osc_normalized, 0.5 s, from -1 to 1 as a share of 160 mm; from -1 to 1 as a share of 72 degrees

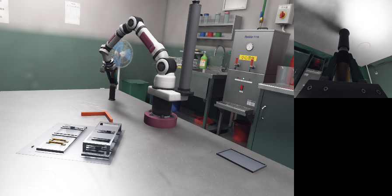R 28 -502 119, -43 -25 -87, 50 -87 0, 33. Camera 711 862 376, -57 -79 -22, -82 56 10

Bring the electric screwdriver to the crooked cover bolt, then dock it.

[-0.001, 0.002, 0.212, 0.000, 0.000, 0.000, 1.00]
